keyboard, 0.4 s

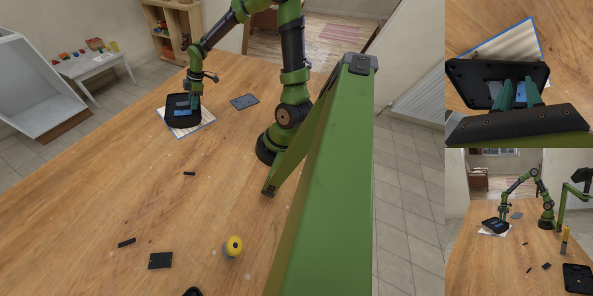R -139 445 576, -22 97 -10, 39 0 -92, 28. Camera 537, 0 81 59, 100 0 0

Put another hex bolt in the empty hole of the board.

> d4 r4 w3 i1 l1 x3
